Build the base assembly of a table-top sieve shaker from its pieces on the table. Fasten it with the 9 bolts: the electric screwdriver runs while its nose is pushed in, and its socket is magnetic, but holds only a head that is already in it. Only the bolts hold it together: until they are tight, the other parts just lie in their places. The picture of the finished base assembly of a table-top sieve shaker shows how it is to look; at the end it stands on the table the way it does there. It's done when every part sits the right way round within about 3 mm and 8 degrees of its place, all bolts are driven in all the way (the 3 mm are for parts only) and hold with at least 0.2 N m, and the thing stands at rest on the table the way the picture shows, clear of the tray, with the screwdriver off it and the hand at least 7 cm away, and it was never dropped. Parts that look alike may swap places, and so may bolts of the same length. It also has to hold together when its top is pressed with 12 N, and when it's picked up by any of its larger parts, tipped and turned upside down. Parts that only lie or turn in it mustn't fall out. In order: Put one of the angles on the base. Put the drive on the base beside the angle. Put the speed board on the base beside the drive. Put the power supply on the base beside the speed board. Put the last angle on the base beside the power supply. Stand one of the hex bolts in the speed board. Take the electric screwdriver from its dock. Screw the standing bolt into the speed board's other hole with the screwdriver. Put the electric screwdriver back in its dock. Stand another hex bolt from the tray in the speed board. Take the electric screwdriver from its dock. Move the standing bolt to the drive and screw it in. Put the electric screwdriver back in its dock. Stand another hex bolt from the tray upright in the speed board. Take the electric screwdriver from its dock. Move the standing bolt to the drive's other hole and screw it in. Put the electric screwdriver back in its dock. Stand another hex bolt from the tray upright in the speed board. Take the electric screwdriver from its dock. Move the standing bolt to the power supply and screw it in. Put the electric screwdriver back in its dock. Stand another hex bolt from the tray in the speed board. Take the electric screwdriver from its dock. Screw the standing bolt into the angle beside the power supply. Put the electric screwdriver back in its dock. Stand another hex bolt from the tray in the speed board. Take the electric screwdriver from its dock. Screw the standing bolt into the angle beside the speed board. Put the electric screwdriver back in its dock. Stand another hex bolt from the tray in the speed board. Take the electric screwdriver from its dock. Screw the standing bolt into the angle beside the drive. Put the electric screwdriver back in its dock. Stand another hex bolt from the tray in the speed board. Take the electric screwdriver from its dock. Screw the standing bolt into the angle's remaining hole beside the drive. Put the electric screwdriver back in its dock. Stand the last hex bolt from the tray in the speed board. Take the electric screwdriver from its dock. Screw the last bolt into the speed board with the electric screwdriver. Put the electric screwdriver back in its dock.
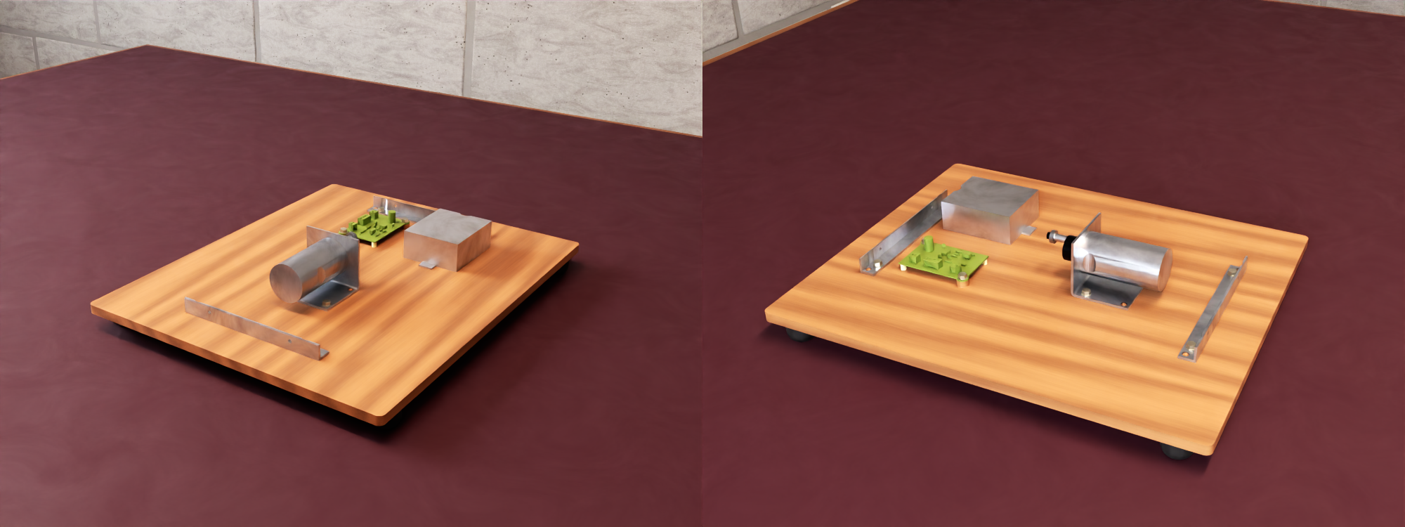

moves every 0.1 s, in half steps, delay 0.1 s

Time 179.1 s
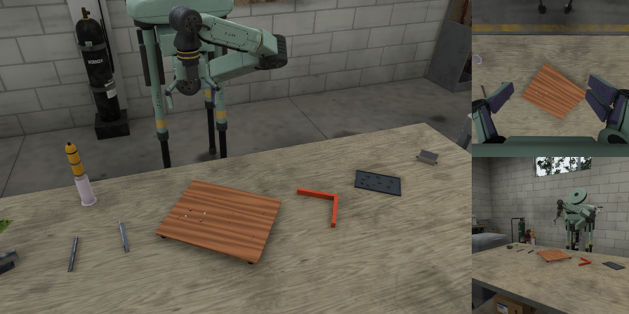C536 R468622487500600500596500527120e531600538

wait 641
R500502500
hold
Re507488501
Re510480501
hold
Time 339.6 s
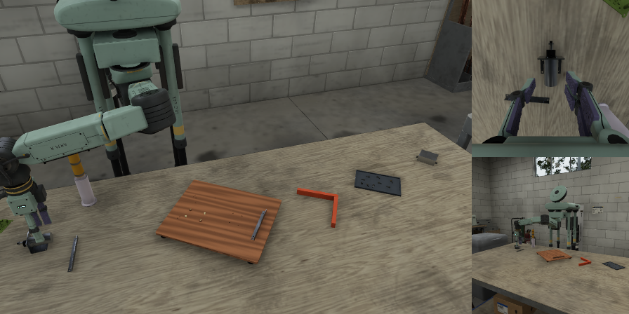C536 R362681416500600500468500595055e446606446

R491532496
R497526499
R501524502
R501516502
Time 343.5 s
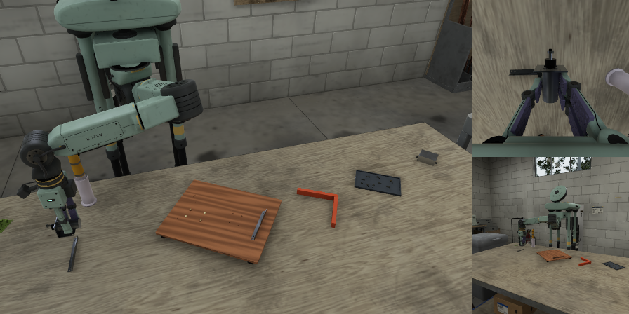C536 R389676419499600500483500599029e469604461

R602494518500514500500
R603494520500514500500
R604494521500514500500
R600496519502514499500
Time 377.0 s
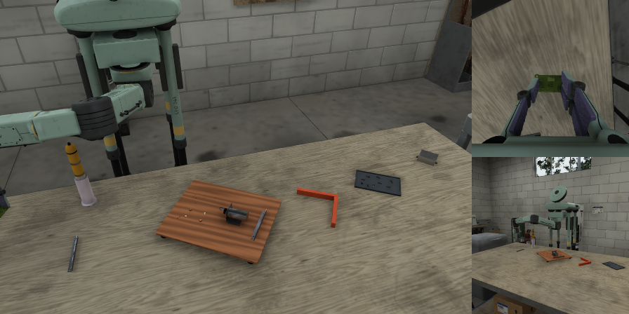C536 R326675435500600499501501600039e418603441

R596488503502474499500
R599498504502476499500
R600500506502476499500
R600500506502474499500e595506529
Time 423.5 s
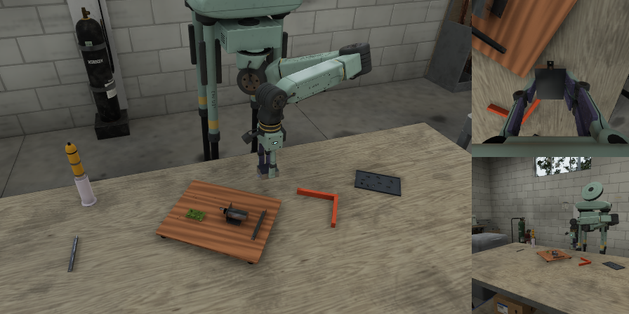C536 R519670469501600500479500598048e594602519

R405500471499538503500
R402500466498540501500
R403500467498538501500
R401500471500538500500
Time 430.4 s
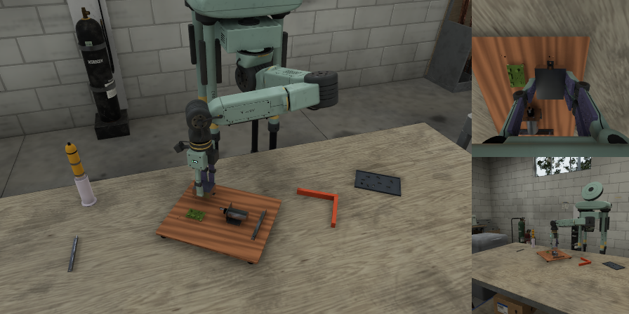C536 R474676456500600500536500593048e561608481

R502524495
R501522497500500500500
R500516500
R501510502
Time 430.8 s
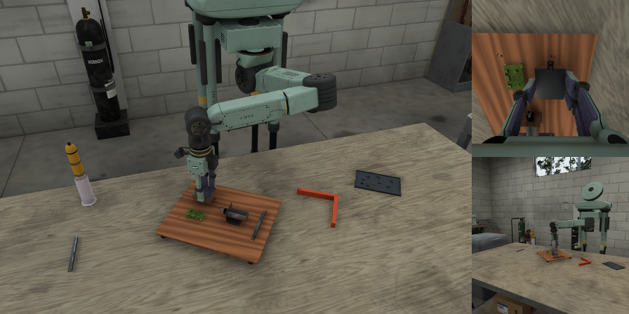C536 R475681455501600500535500594048e560610480

R501506502
hold
hold
hold
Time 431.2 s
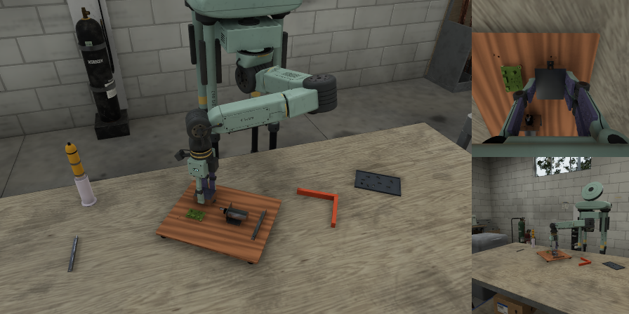C536 R475682455501600500535500594048e560611480

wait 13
R499502498
hold
hold
hold
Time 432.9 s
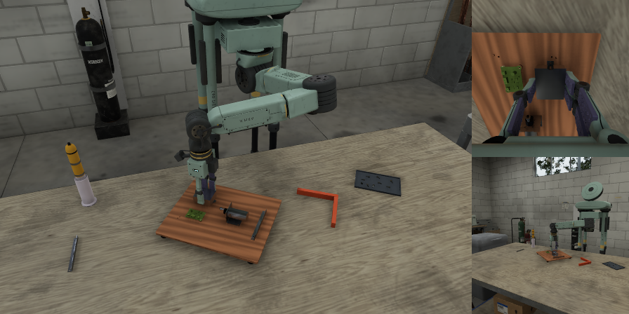C536 R475683455501600500535500594048e560611480

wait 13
R500500500
R501504502
R499506503
R498504501
R497504499
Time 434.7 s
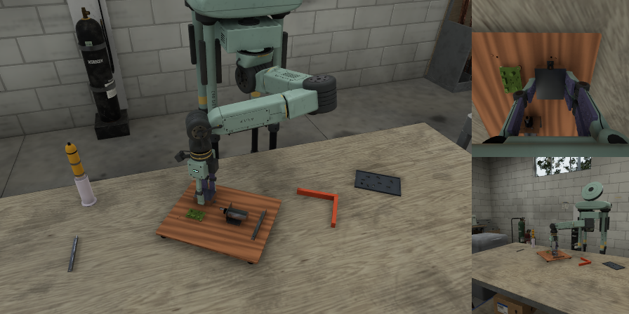C536 R475683455501600500535500594048e560611480

R500506500
hold
hold
hold
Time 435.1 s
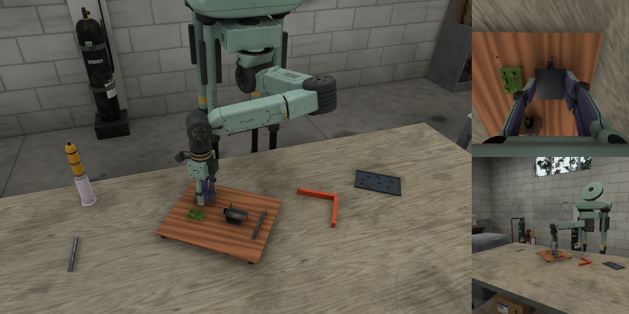C536 R475684455501600500535500594048e560611480

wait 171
R500504500500500500514
R500504500500500500510
hold
hold
hold
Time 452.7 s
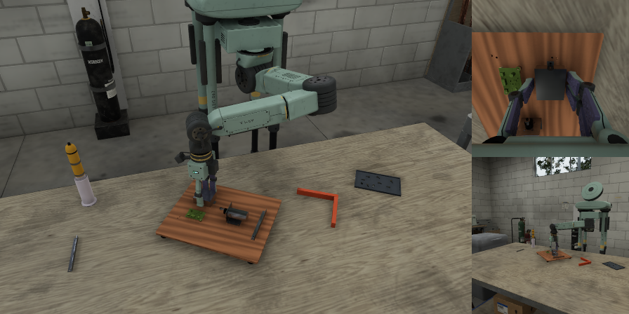C536 R475684455500600500535500594058e560612480

R500498500
R500492500
R500486500
R500482500
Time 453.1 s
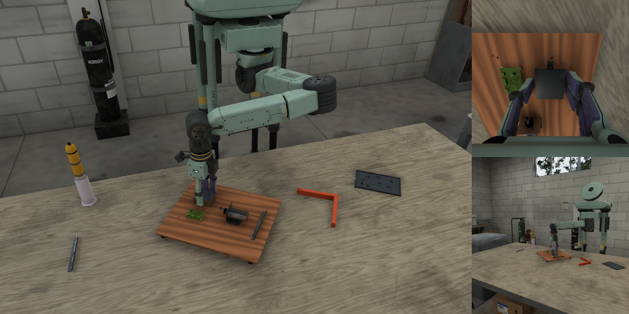C536 R474683455500600500535500594058e560611480

R500478500
R496476498500502500500
R487472489500510500500
R475472480500518500460
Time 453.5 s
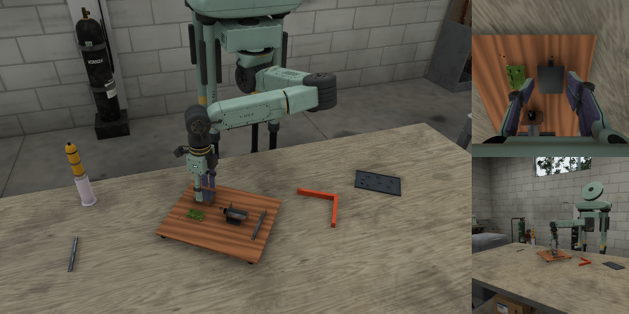C536 R473677454500600500540500592058e559609480

R459476468500528500460
R446484457500536500460
R435488447500544500463
R430492441500548500500
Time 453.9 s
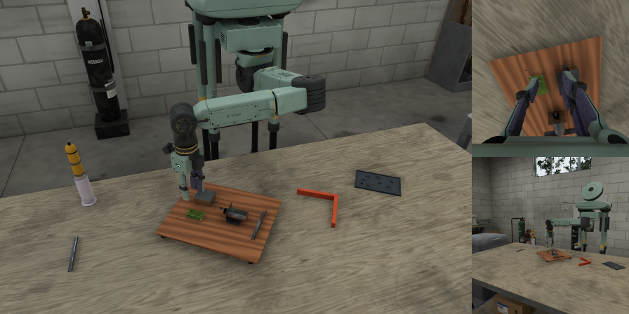C536 R462673445500600500561499580033e547609474

R422494436500550500500
R422494436498552501500
R425494437498552501500
R431494440498548501500
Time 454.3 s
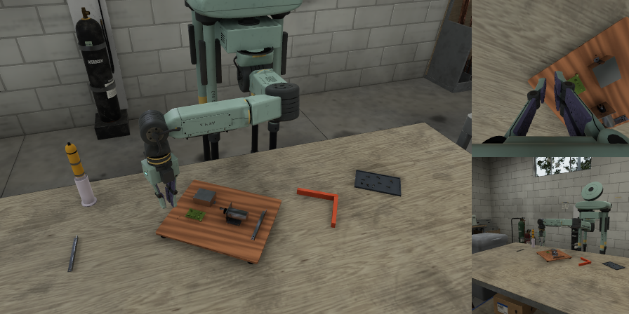C536 R445672432500600501586499550014e527612469

R442496446498542501500
R453498453498536501500
R465500467498526501500
R477500479497518502500
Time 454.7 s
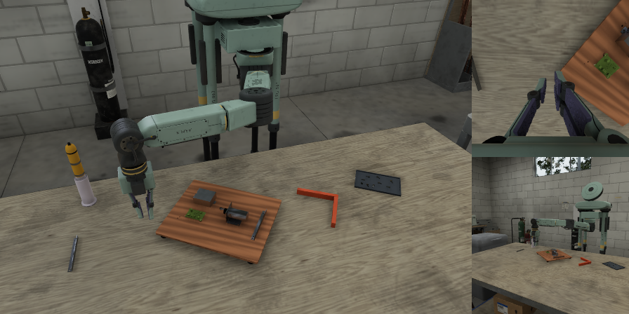C536 R434671422500600502597499526014e511615468

R490498490
R498498497
R499500498
hold
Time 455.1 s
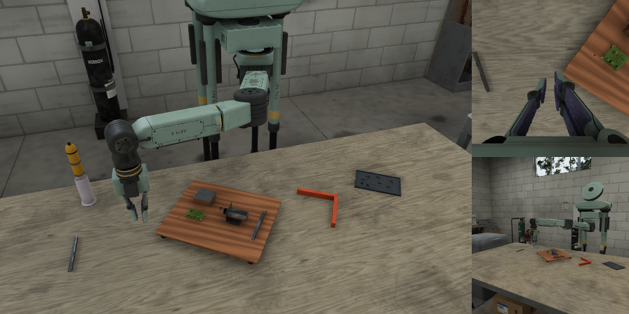C536 R433671421500600500598500522014e510615468

hold
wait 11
B500497500
B500492500
B500485500
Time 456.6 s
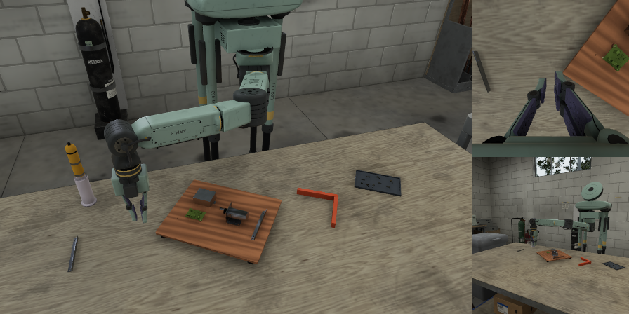C536 R432671421499600500598501522014e509615468

B500478500
B500472500
B500468500
B499464500
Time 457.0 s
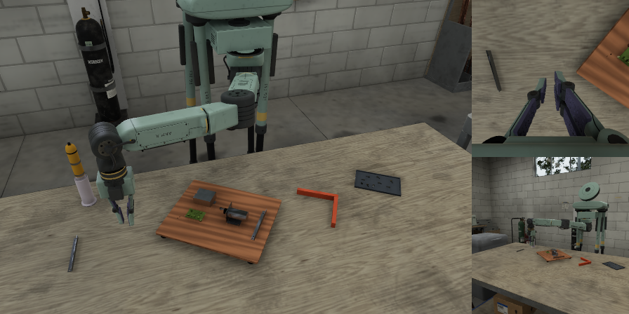C536 R421671417499600500598501522014e498615465

B499461500
B500460500
B500460500
B500461500
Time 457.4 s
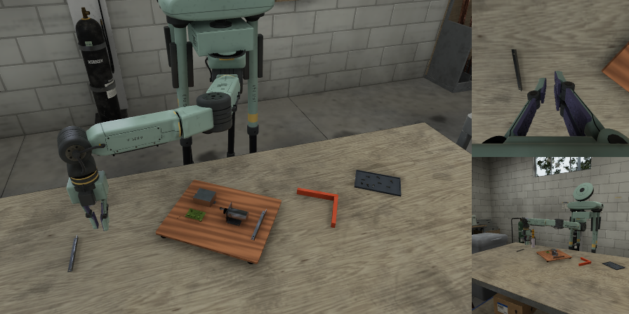C536 R404671413500600500598500522014e481615460

B500464501
B500468501
B500472500
B500477500
